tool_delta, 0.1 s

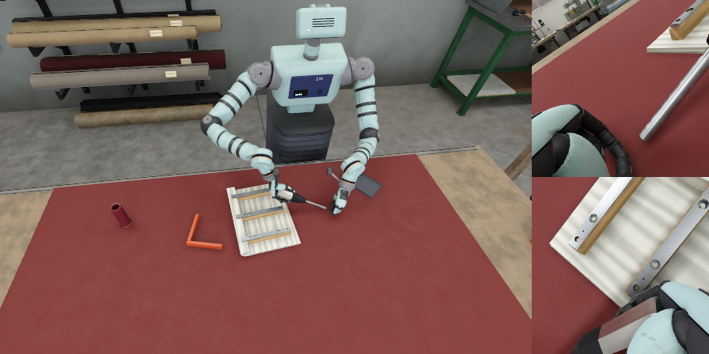R 109 904 701, 90 44 -6, -44 85 -28, 26, tips 11 19 105, 18 58 105, 4 57 105. L 283 984 687, -28 96 2, 8 0 100, 0, tips 15 -34 90, 16 -42 91, 6 -38 52. Base. Camera 981, 1 75 66, 100 -1 0

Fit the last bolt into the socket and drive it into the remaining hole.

R499501506500500500485t503524493i499481493m501493498 L500501502500500500500t501495497i501505498m500500500 B500500500
